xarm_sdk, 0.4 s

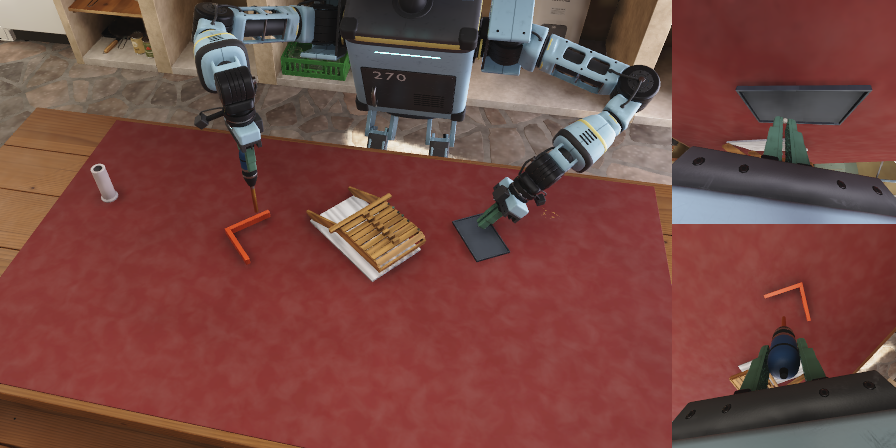R 566 -313 294, 0 0 -100, -77 -64 0, 36. L 416 257 39, 21 -59 -78, 96 26 7, 6. Base. Camera 1561 153 1241, -65 -17 -74, -22 97 -3
right.set_servo_cartesian([566.1, -312.7, 294.1, 179.9, -0.1, -50.4])
right.set_gripper_position(281)
left.set_servo_cartesian([416.0, 256.6, 38.6, 175.0, 38.7, 101.9])
left.set_gripper_position(46)
base.move(0.0, 0.0, 0.0)

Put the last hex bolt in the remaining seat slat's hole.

right.set_servo_cartesian([565.9, -312.5, 294.7, 180.0, 0.0, -50.4])
right.set_gripper_position(204)
left.set_servo_cartesian([427.7, 226.0, 62.5, 154.6, 29.3, 71.1])
left.set_gripper_position(0)
